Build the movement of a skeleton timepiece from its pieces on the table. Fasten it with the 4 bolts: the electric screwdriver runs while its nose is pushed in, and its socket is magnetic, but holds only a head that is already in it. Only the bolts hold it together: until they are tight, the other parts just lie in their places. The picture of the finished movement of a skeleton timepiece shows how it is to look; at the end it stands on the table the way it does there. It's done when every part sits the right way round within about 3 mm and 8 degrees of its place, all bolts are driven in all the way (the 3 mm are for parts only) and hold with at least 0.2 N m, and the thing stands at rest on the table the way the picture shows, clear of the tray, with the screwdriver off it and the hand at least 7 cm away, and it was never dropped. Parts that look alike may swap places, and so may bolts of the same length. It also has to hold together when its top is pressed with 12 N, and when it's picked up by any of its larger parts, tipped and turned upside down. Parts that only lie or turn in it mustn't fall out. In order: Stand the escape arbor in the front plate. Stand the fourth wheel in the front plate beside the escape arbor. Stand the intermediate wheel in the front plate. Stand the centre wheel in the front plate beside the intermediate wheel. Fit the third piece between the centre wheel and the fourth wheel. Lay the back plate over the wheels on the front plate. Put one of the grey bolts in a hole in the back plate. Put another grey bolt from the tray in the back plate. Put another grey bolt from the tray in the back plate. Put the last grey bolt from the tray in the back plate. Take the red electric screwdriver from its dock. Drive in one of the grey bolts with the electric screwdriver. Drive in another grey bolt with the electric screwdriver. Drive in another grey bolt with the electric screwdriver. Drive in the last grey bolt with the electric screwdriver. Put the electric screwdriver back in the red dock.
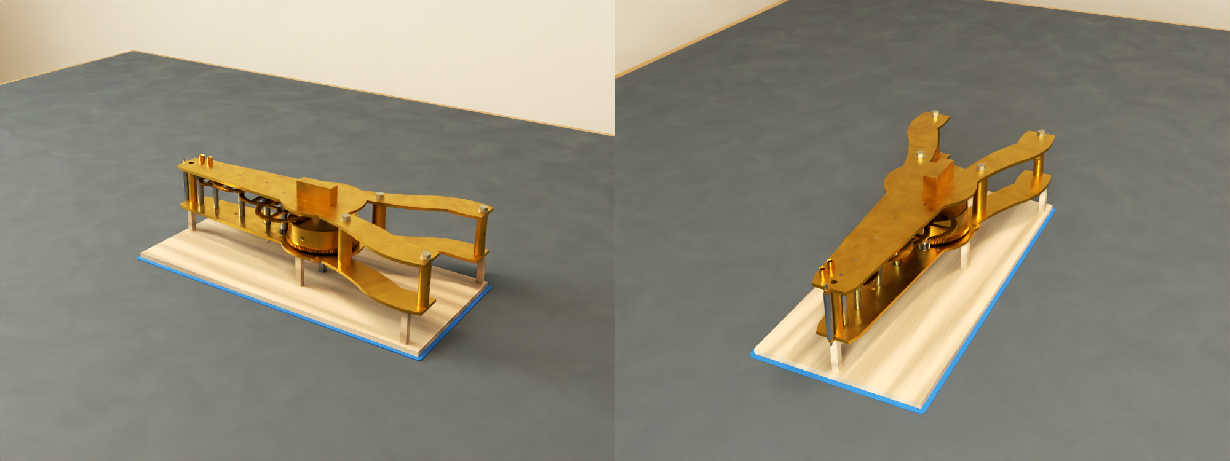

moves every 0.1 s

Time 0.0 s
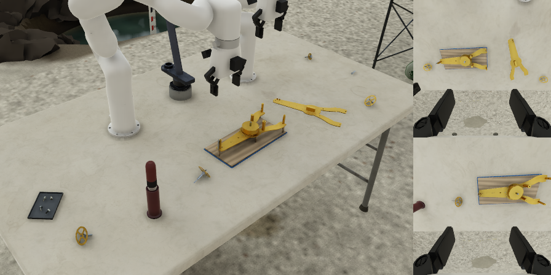C536 R518681562500600501574499567089e414613589 L555656617500600500574500567089e547612721

hold
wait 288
L500500500500500500494
R500505499501502501500 L504501503500498500500
R499511498503506503500 L509502506500495500479
R498520496506510504500 L517504513500490500500
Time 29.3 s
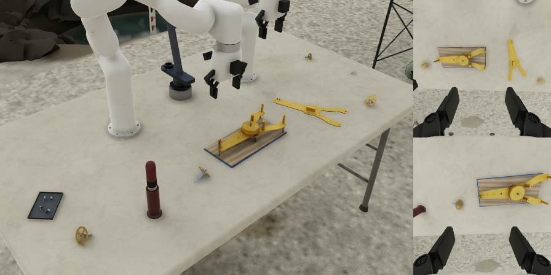C536 R517685562498600504578500563089e416613590 L558656619500600500571500571073e548612722

R497526493508514505500 L523505521500485500470
R496531493510516506500 L533507526500480500500
R497531495510515505500 L537508528500479500470
R496531494510516505500 L540510532500476500500
R496530494511516504500 L539508534500475500481
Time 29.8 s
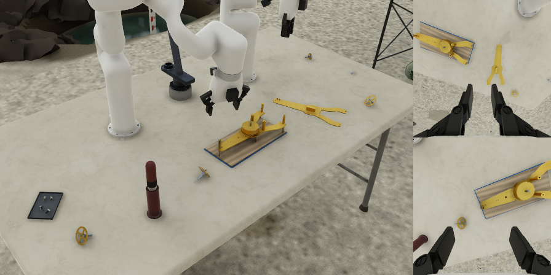C536 R516701558491597523593500537089e430612595 L577661634500600500538500593027e547615734

R496530493511516503500 L536507532501472500500
R496529492511516502500 L529504526500469500500
R497528493512516502500 L523502520500468500500
R497529494512517502500 L520502517500468500500
R498529495512516500500 L517501514501468499500
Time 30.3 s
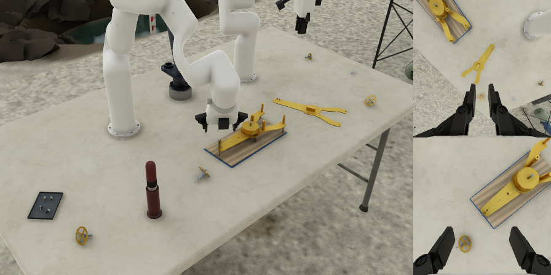C536 R514717554497589545600500508089e448617598 L590663647499600499480500598022e542617740

R498529494511516499500e529514495 L516500514501468499500
R498531493512516499500 L516501515500468500500
R498532494512516499500 L518501516500467500500
R498529494511516498500 L517501514500468500500
R498527494510515497500 L517501514500468500500
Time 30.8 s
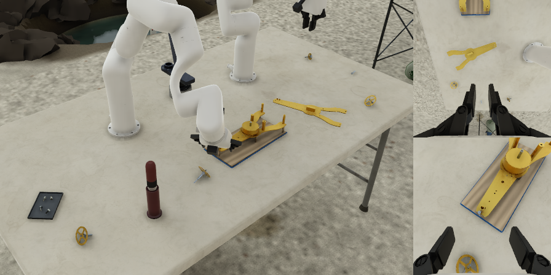C536 R513733551514578562598500478089e463625592 L599663655500600499427500568022e537617739

R499520495507511497500 L517500514500469500500
R498514496505507498500 L517500514501468500500
R500506498503504499500 L517500514500468500500
R499503499501502500500 L518500514500467500500
L519500515500468500500
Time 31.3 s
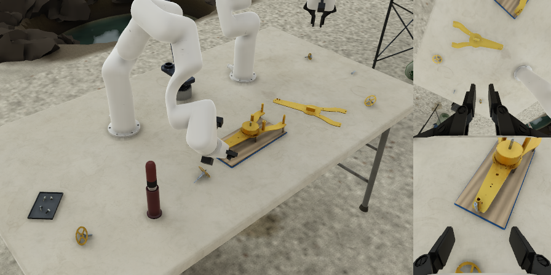C536 R513738549522573565595500469089e466629588 L609663663499600500401500514022e533616736

L517500514501468500500
L518499515500467499500
L516499513500469499500
L517500514500469500500
L516501515500468500500
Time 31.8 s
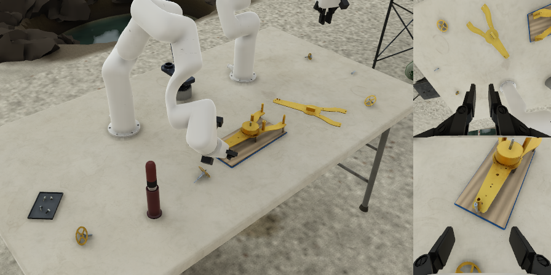C536 R513738549522573565595500469089e466629588 L618663671500600500411500455022e532615731

L516500517500467500500
L516499515500468500500
L517500515501468500500
L517500514501469500500
L517500514500468499500
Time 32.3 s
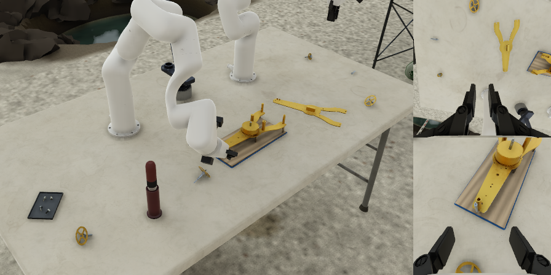C536 R513738549522573565595500469089e466628588 L627663679500600500453500412022e532613726

L516502515500468500500
L517500515500467500500
L517501514500468500500
L517502514500469498500
L518505514500469497500
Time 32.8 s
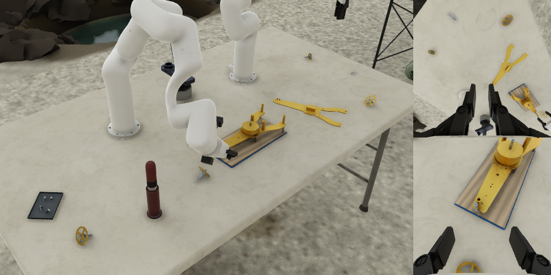C536 R513738549522573565595500469089e466628588 L636664688501600500513500401022e535612722

L518513515501473494500
L519524516503478490500
L518531514505484488500
L516534511506490486500
L514535511506493486500
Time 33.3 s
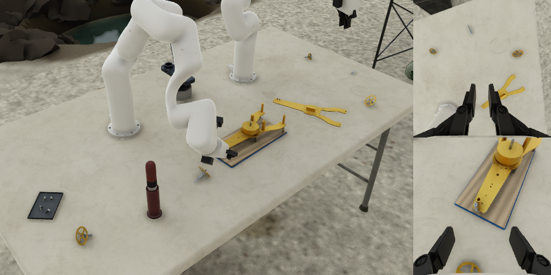C536 R513738549522573565595500469089e466628588 L646678695519598510545500411022e533613721

L514533512507493486500
L513534511507493486500
L513535511508493486500
L513536512508493487500
L515536511508493487500
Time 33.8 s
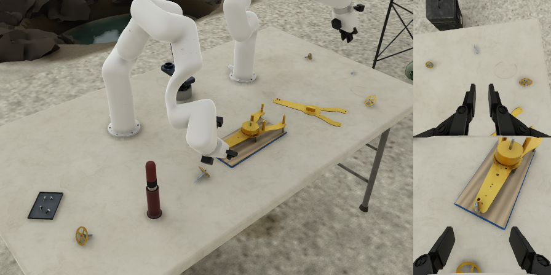C536 R513738549522573565595500469089e466628588 L653697702538588527558500418022e534612718

L514535511509493488500
L512534510509494488500
L511534511509494488500
L511534512510493488500
L512534511510493489500
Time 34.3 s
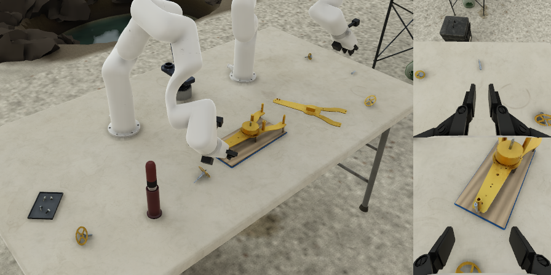C536 R513738549522573565595500469089e466628588 L660715708550573547569500428022e548612711

L513534511510493490500
L512534511511493490500
L512533510511494490500
L512530509511494491500
L511525508510495492500
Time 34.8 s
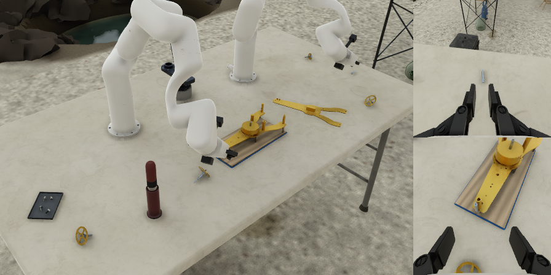C536 R513738549522573565595500469089e466628588 L667732715553554566578500437022e572618705

L508517504507497494500
L505512504505498496500
L504505502503499498500
hold
hold
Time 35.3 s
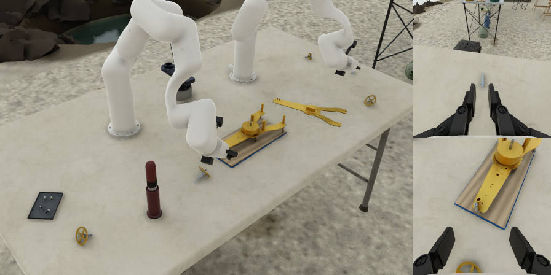C536 R513738549522573565595500469089e466628588 L669737716553547570580500440022e581622701

hold
hold
L500500500
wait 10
L500501501
L503506504
L506511508
L510516512500499500500
L512519513
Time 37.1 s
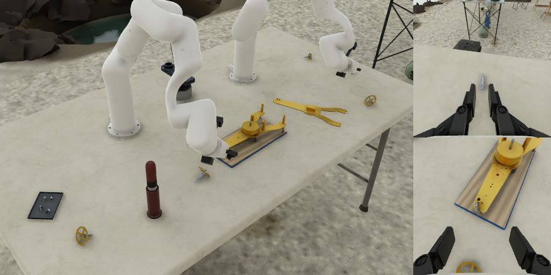C536 R513738549522573565595500469089e466628588 L671741719553547571580500440022e585625701

L511519513
L508513511
L507508508
L505506507
L503502503
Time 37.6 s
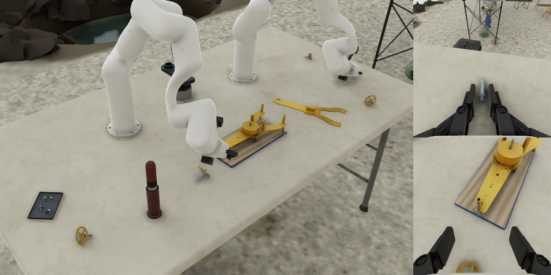C536 R513738549522573565595500469089e466628588 L676748725553547571580500440022e591630702

hold
L500500500
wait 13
L500500501
L499499501
hold
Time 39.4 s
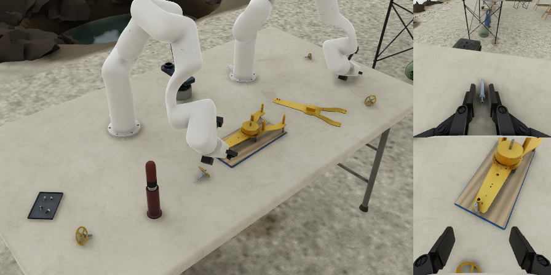C536 R513738549522573565595500469089e466628588 L676748725553547571580500440022e591630702

hold
hold
hold
hold
L501500500
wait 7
L500500500500500500478
hold
hold
hold
hold
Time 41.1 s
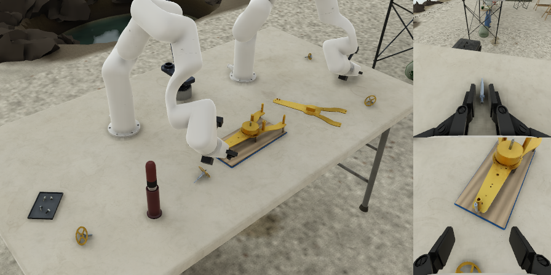C536 R513738549522573565595500469089e466628588 L676748725553547571580500440020e591630702

hold
hold
hold
hold
hold
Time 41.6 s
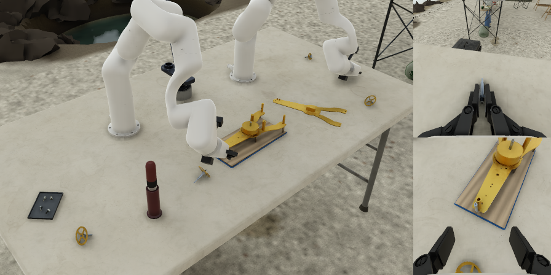C536 R513738549522573565595500469089e466628588 L676748725553547571580500440009e591630702

hold
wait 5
L500496500
L500491500
L501482500
L500478501
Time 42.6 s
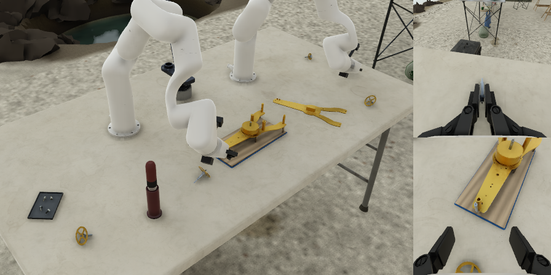C536 R513738549522573565595500469089e466628588 L676742725553547571580500440008e589628702

L500477501
L499481502
L500486501
L501490500
hold
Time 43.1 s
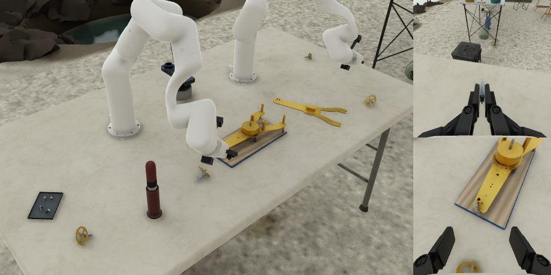C536 R513738549522573565595500469089e466629588 L676734726553547571580500440008e582623704

hold
L500500500
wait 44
L497499497
L492496492499501501500
L484493483496502503500
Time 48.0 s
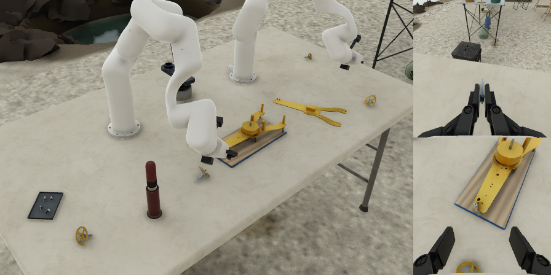C536 R513738549522573565595500469089e466628588 L674733724553548570580500440008e581622704

L476490475494502504500
L470490467493502506500
L466489463493502507500
L465489465493502507500
L465489464492502507500
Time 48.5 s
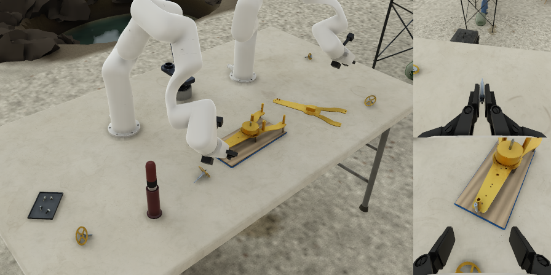C536 R513738549522573565595500469089e466629588 L658728707551561561577500436008e564615705

L464487463492502507500
L464486462492502507500
L464487464493502508500
L464486462492503508500
L464487462492502507500
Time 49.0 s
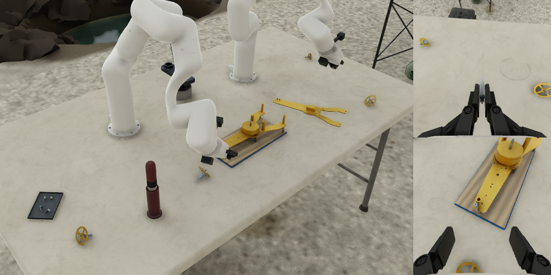C536 R513738549522573565595500469089e466629588 L639720686545575549573500432008e545611709

L464487463493502508500
L463486461493503508500
L465486462493502508500
L464486463492502508500
L464485465493502509500
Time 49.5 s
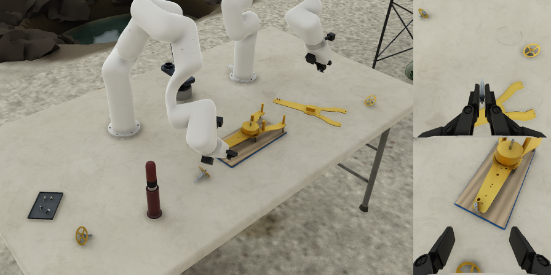C536 R513738549522573565595500469089e466629588 L622714668538585537570500429008e534612715

L462484464493503509500
L462485465493502508500
L463490465493502508500
L465494463493503509500
L465499463493503509500
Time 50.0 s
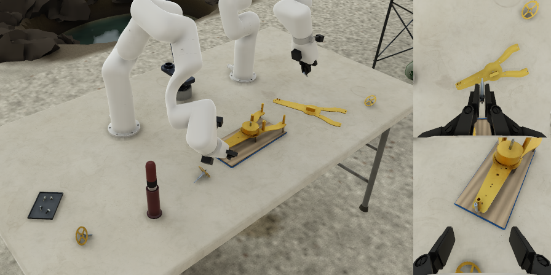C536 R513738549522573565595500469089e466629588 L600707647525594522566500425008e531613718

L465501463493502509500
L465502464493503509500
L463503463493503509500
L463503462493503509500
L460505460494503509500
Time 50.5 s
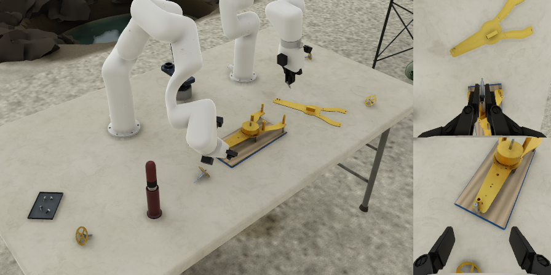C536 R513738549522573565595500469089e466628588 L581708627511599509562500422008e535612714

L460504460493503509500
L462503461493503509500
L464504461493503509500
L463507461494503509500
L462508462494502509500
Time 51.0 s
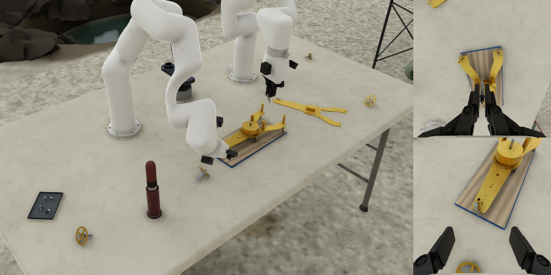C536 R513738549522573565595500469089e466628588 L560711605495600498558501418008e542612704

L461505463493502509500
L460505462493503509500
L460505461494503509500
L463505462494503509500
L464504461494503510500
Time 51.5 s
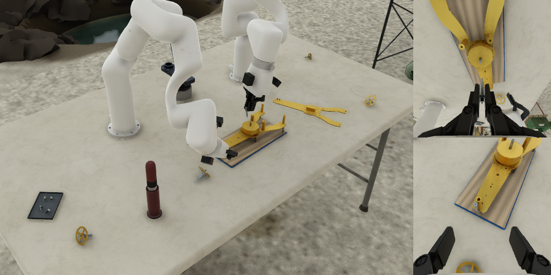C536 R513738549522573565595500469089e466628588 L539713585479597488553501415008e549615691

L466505461494502509500
L466507462494502509500
L471512469495502507500
L481519479497501505500
L489523489498501503500
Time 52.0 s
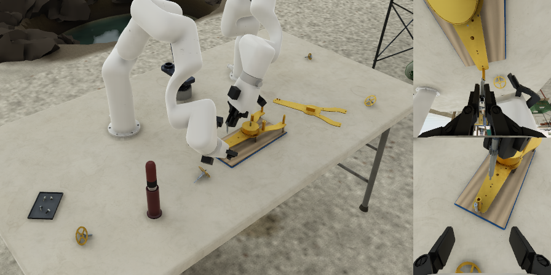C536 R513738549522573565595500469089e466628588 L525718568466592481550501413008e554622675

L495524497
L499520500
L500515501
L500507500
L500503500
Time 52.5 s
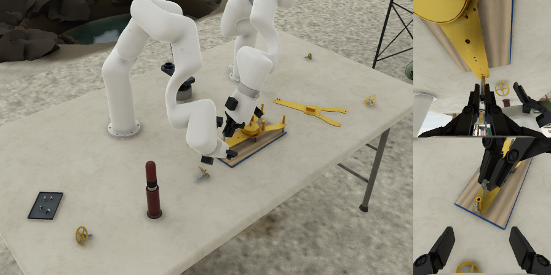C536 R513738549522573565595500469089e466628588 L522728566464591480549501413008e556625671

hold
hold
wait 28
L500501500
L498504499499499501500
L496507498
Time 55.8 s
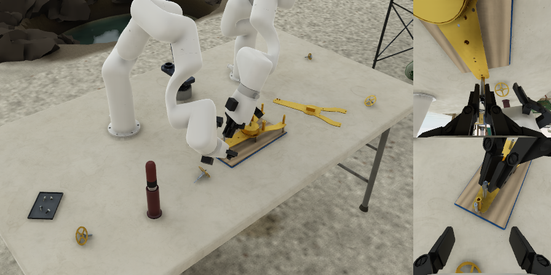C536 R513738549522573565595500469089e466628588 L522729566463591480550500413008e556626670

L496508499
L498505498
L499503499
hold
hold
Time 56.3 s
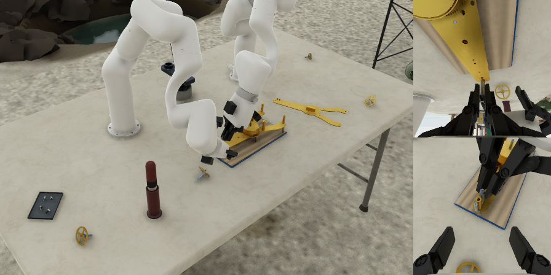C536 R513738549522573565595500469089e466628588 L521731566463591479550500413008e556627669

hold
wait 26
L499499501
hold
hold
L501501500
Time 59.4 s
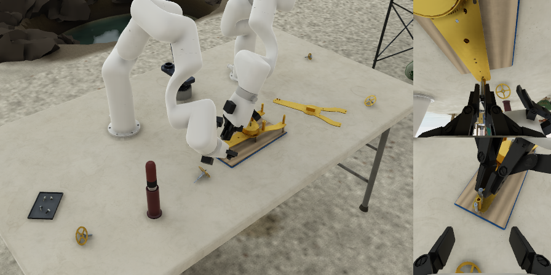C536 R513738549522573565595500469089e466628588 L521731566463591479550500413008e556627669

hold
hold
hold
hold
hold
hold
L500500499
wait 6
L499500500
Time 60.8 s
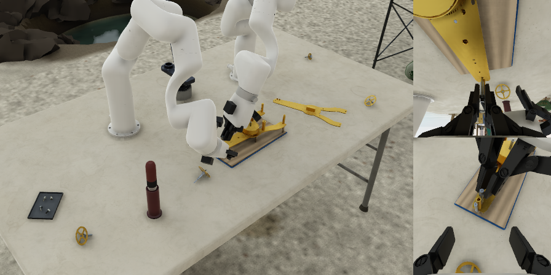C536 R513738549522573565595500469089e466628588 L521731566463591479550500413008e556627669

L498500501
L499500501
L500501499
hold
hold
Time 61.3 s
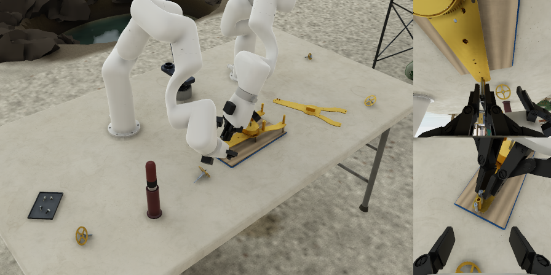C536 R513738549522573565595500469089e466628588 L520732565463591479550500413008e556627669

hold
hold
hold
hold
L501499501
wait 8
L500501500
